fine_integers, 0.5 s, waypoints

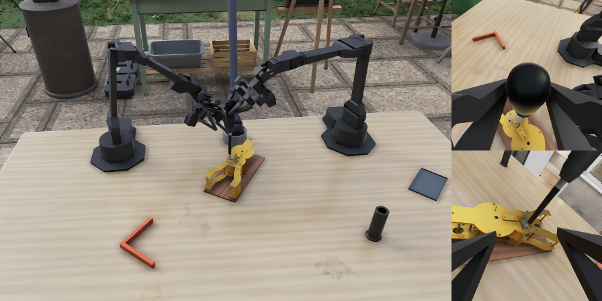R 129 -73 142, 84 37 -39, 54 -66 53, 66. L 219 -50 277, 23 -73 -64, -95 -31 2, 34. Camera 1282 -183 918, -79 9 -60, 11 99 0
12867,-7322,14188,22114,12485,16662,6600,21852,-4991,27650,19971,-14334,9199,3434

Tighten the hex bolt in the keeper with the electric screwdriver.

12865,-7326,14177,22116,12483,16663,6600,21777,-4970,27317,19969,-14382,9153,2433
